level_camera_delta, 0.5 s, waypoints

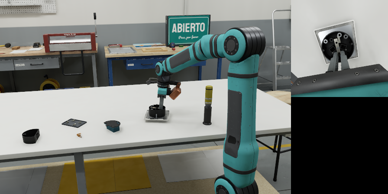R 78 538 1438, -9 100 5, 13 -4 99, 9. Camera 607, -1 32 95, 100 2 0

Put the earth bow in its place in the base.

R501497500500500500515
